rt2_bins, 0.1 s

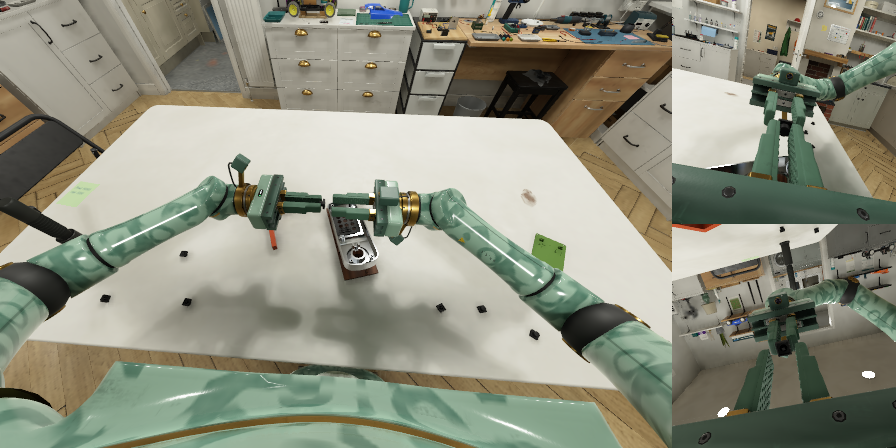R 446 22 959, 0 100 0, -100 0 0, 24. L 447 67 960, 0 -100 0, -100 0 0, 10. Base. Camera 158 5 1311, 57 4 -82, 7 -100 0

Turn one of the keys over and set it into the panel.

0 128 130 128 128 128 127 207 128 128 128 128 128 128 236 128 128 128
